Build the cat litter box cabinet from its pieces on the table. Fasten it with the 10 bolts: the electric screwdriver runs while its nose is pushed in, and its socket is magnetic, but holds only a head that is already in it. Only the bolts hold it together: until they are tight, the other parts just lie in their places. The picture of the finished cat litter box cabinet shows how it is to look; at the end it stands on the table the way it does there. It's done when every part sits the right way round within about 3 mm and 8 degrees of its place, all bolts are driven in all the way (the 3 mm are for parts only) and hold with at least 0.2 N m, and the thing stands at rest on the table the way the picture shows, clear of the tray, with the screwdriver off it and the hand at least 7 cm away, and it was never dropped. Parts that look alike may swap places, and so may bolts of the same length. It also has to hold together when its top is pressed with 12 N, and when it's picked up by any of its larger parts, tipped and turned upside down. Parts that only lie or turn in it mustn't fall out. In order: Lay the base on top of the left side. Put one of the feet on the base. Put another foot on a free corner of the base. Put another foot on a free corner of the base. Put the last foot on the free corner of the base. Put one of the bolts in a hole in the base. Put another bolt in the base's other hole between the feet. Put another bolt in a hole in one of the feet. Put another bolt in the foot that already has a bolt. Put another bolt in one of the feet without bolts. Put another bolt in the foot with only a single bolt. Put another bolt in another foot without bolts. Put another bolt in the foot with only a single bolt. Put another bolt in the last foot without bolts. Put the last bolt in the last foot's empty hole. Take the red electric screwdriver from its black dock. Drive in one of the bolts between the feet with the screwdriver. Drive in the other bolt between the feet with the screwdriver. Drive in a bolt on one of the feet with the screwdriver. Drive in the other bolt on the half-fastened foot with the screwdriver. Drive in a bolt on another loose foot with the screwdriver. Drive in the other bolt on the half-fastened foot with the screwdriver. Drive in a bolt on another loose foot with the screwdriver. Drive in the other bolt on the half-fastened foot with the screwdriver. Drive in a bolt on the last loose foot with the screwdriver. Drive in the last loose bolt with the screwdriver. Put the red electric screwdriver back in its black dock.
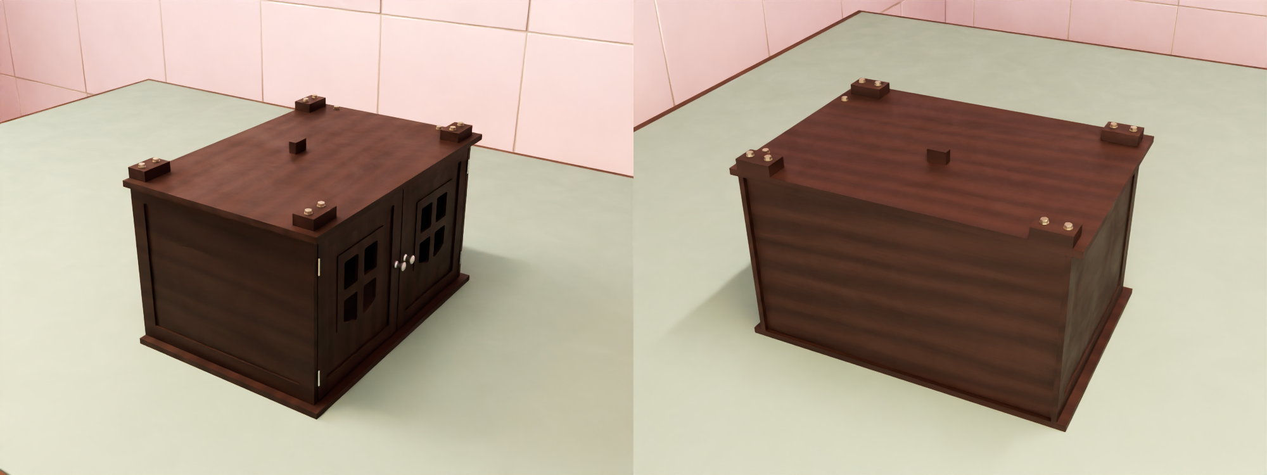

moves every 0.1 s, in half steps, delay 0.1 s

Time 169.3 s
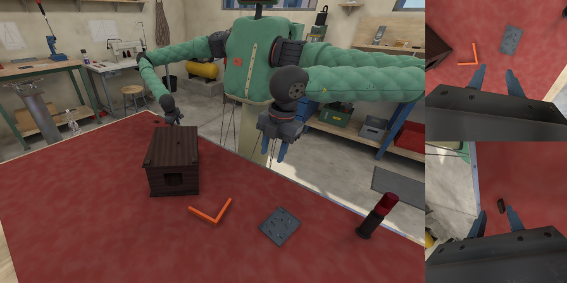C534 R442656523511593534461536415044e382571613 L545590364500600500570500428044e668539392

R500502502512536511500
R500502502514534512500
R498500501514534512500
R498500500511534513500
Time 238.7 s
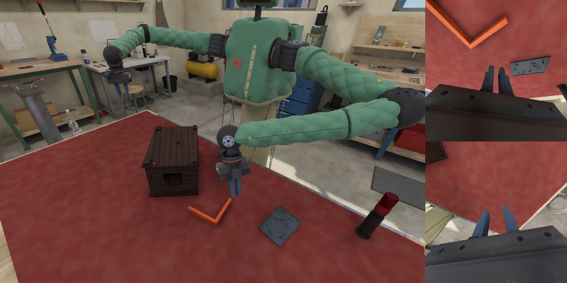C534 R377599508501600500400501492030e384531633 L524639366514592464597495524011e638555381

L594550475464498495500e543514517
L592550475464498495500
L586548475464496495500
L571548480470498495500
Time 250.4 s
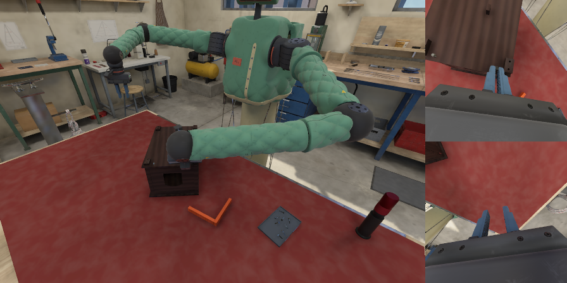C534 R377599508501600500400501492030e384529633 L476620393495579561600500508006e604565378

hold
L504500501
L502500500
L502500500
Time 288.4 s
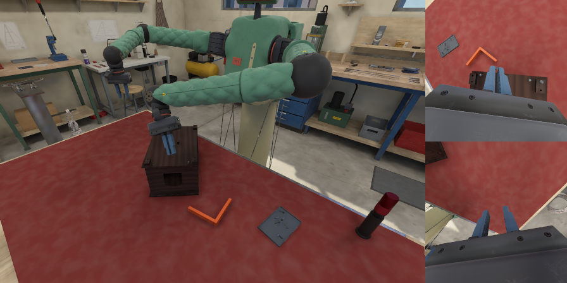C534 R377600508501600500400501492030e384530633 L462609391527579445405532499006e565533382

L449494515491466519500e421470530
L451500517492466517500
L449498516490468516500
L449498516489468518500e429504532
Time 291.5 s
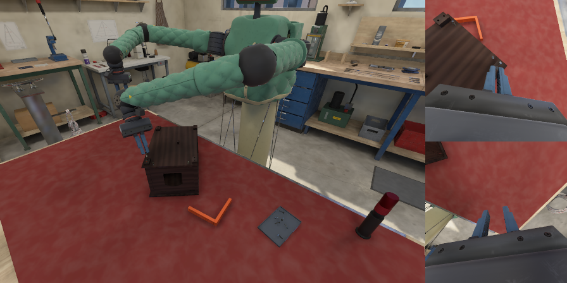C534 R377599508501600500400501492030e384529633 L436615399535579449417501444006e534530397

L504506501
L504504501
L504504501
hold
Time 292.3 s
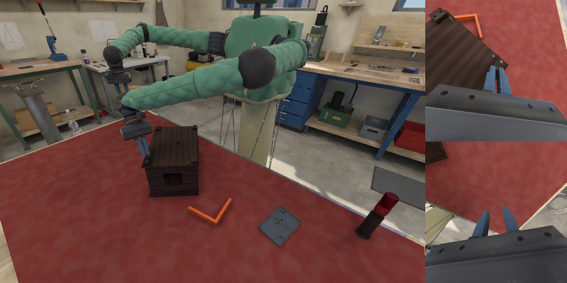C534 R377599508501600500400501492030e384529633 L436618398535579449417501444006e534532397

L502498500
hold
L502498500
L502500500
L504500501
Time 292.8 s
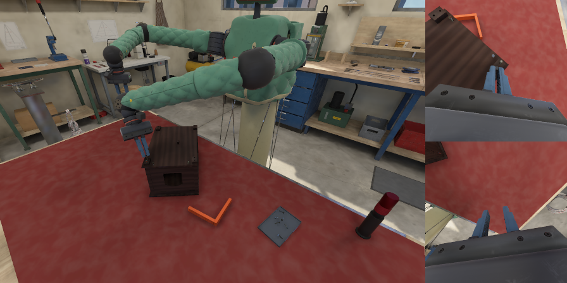C534 R377599508501600500400501492030e384529633 L436618398535579449417501444006e533532397

hold
hold
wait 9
L502500500
L502500500500500500515
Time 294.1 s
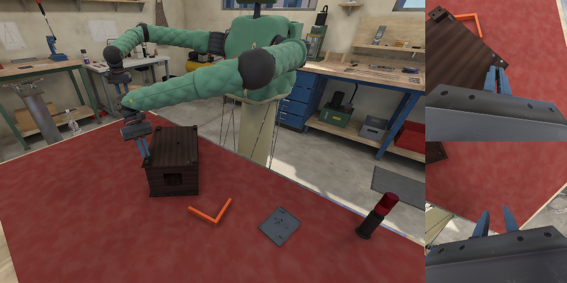C534 R377599508501600500400501492030e384529633 L436618398535579449417501444006e533532397

L504500501500500500505
hold
hold
L502490500
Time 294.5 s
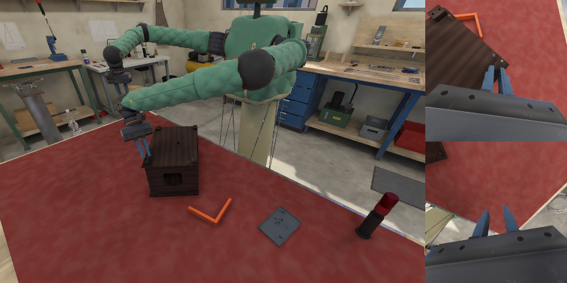C534 R377599508501600500400501492030e384529633 L436619399535579449417501444011e533533397

L502474500
L511462496502500500500
L534462488508500502500e528486486
L560470480515502506500
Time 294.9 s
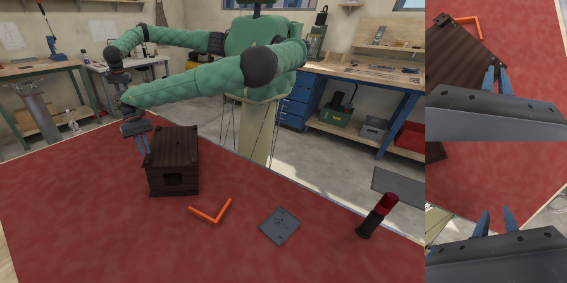C534 R377600508501600500400501492030e384529633 L437614398535579450417501444011e535531396

L583482471521504507500
L599492466527504507500e604510453
L601500465529504507500
L601498465529504509500
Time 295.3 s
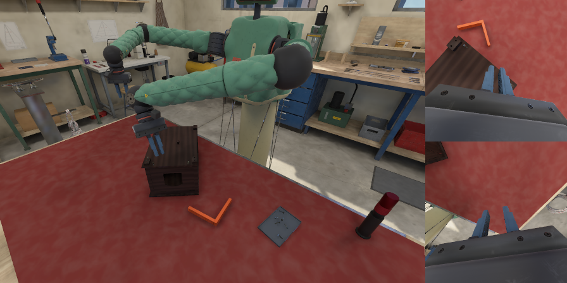C534 R377599507500600500400500492030e384530633 L454611392530588463415506447011e554528387

L599498464527504508500e613518467
L599496464527504507500
L597496464527504508500
L599500464527506508500e612522486
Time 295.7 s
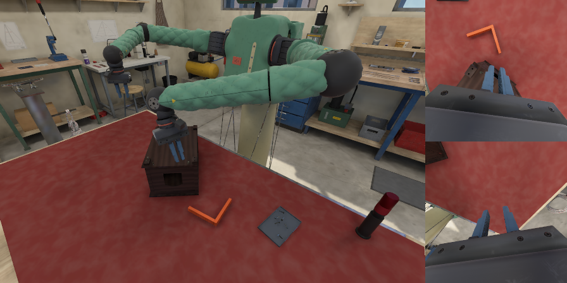C534 R377599508501600500400501492030e384529633 L474611384524595480413511452011e581530379

Re495504485 L602498463527506508500
L601500465527504508500e607520499
Re495506485 L599508466526504510500
L595510465524506510500
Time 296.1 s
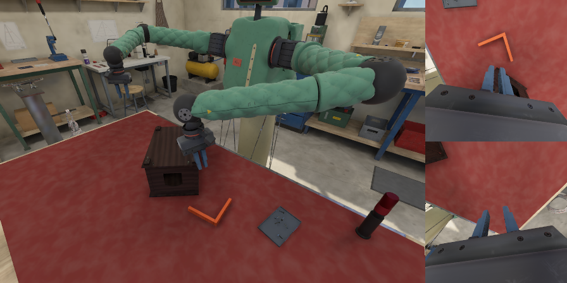C534 R377600508500600500400500492030e384530633 L495612376517599498411514458011e607534377

L595520465524506510500
L592536467526504510500
L591538464526504510500
L588544466526506510500
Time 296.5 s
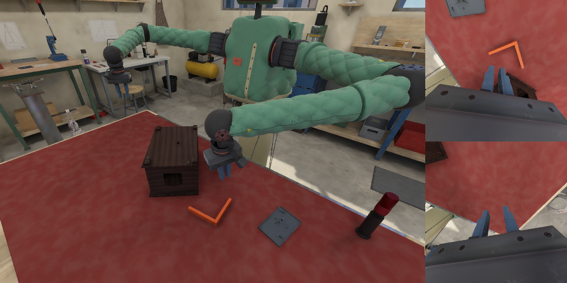C534 R377599508501600500400501492030e384530633 L514617368509598516408515464011e630539379

L588548470524506512500
L588550470524504512500e554530517
L588550470524504512500
L584550469526506512500
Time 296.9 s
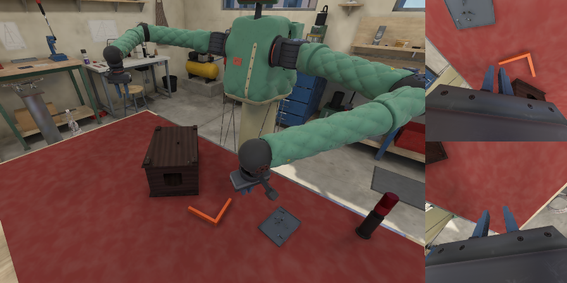C534 R377599507501600500400501492030e384529633 L532628361503594533405513470011e646546383

L583552471524506512500
L584550469523504514500
L585550471523504514500e519524509
L583548471523504514500
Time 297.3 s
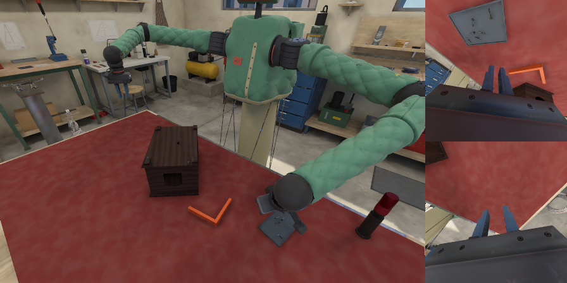C534 R377599507500600500400501492030e384529633 L549639354495587549403509476011e656552387

L581546470523504514500
L581546470521504513500
L576548475522504511500
L560546481518504511500
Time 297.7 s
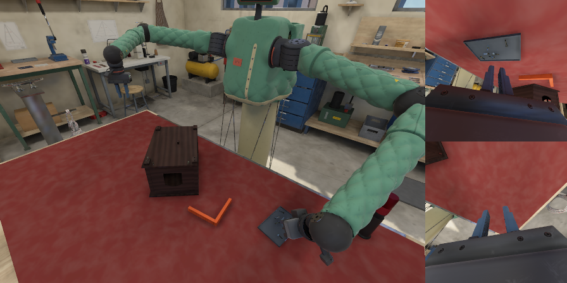C534 R377599507500600500400500492030e384530633 L566650347489577563402503480011e660557389

L536546494511502507500
L518536504505500503500e475518492
L506518508
hold
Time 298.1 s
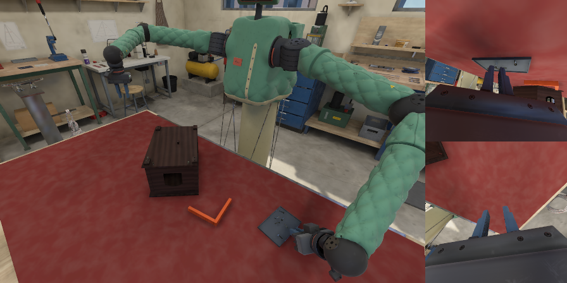C534 R377599507500600500400500492030e384530633 L573659345487570570402500481011e659562389

L499498504
hold
hold
hold
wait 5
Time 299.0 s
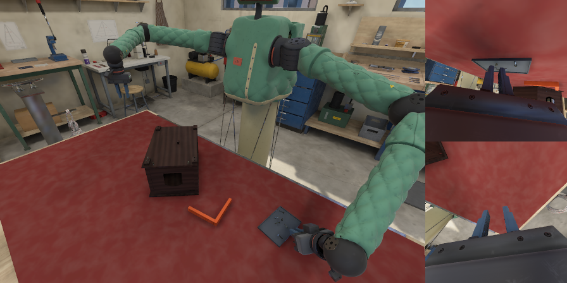C534 R377599507500600500400500492030e384529633 L573659345487571570402500481011e659562389

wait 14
L499498506
L496504518500498500500
L493510531
L491512537500496500500
L492512535500496500500
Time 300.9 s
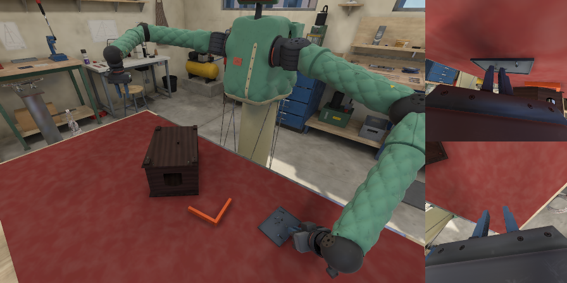C534 R377599507500600500400500492030e384529633 L572661349486571569402501480011e660562390

L494512525500496500500
L496510518
L498508510
L499506504
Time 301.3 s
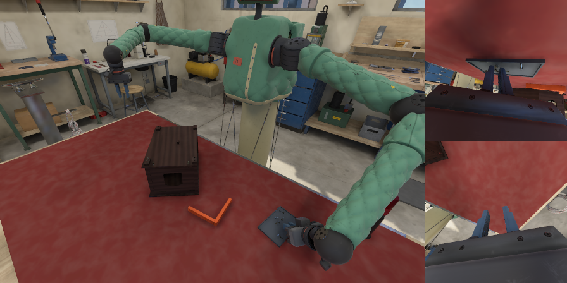C534 R377599507500600500400500492030e384529633 L571664354485570569403501478011e662563391

L500502502
hold
L501500502498500500489
hold
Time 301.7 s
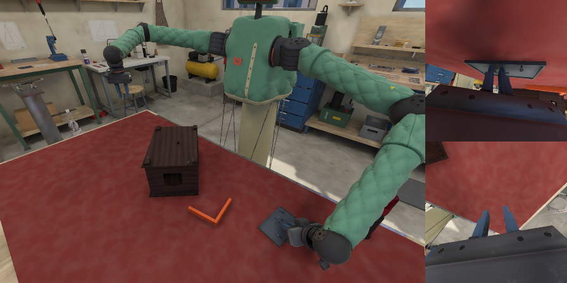C534 R377599507500600500400500492030e384529633 L571665354485570569403501478011e661563391

hold
hold
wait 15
L499492504498500500500
L492472506494500499500
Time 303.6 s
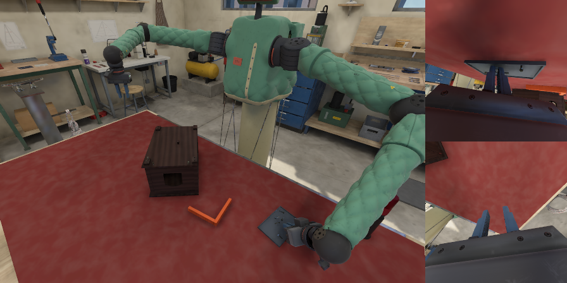C534 R377599507500600500400500492030e384529633 L570665354485571569403501478006e661563391

L478450513488500497500
L455440524477500492500
L432438533468498488500e498466493
L420440541464498487500
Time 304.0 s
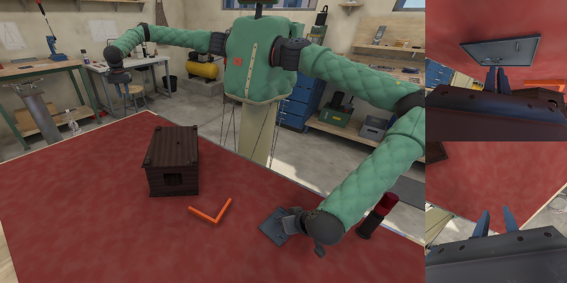C534 R378599507500600500400500492030e384529633 L564656358487579560403502477006e665559392

L418444540464498489500
L416444540462498489500
L419450538464498489500
L416448540464498489500e443478472
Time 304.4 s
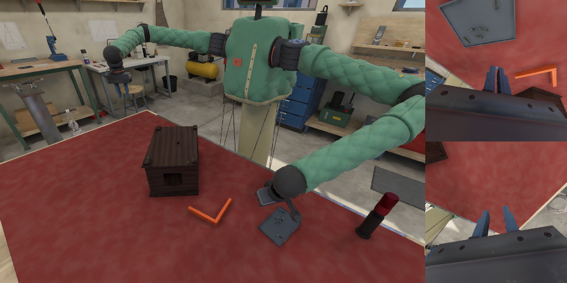C534 R377599507501600500400501492030e384530633 L547645366494593536403503475006e663553390

L418450540464498489500
L420450541464498489500
L418452542464500489500
L419452538464498489500
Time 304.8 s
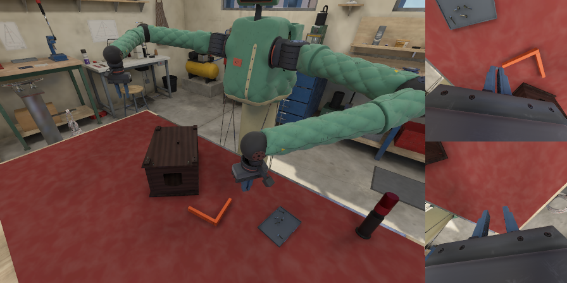C534 R377599507501600500400501492030e384530633 L530635374501599510404503473006e653548385

L417450538462498489500e391476466
Re495494485 L421452539462498489500
L422452541464498489500
L420450542464498489500
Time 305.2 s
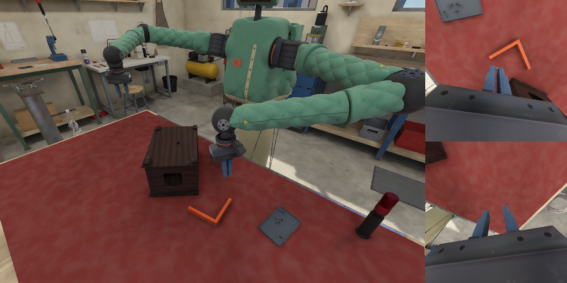C534 R377599507501600500400501492030e384531633 L513625382508598483405503470006e634543379

L420454542462498489500
L421450539462498489500
L423454537464500489500
L425460538465500492500e361476506
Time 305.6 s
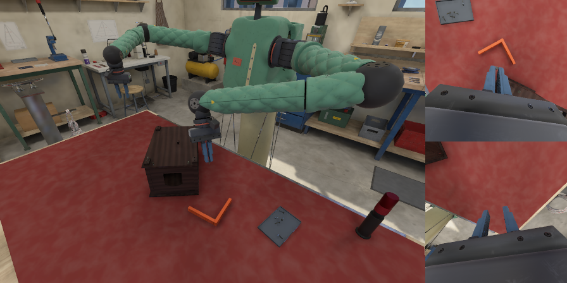C534 R377600508501600500400501492030e384530633 L496615391516589458405502468006e607537376

L435472532469498493500
L458496523481498495500
L476514513490500498500
L495516505
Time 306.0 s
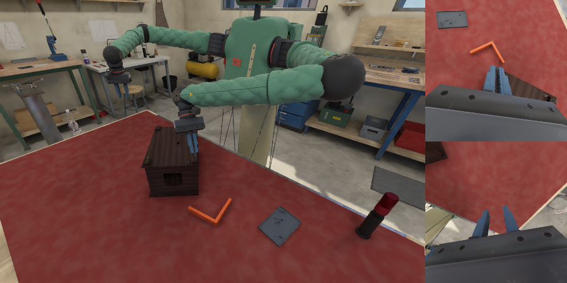C534 R377600508501600500400501492030e384530633 L483612397520579442406500467006e584533378

hold
hold
hold
hold
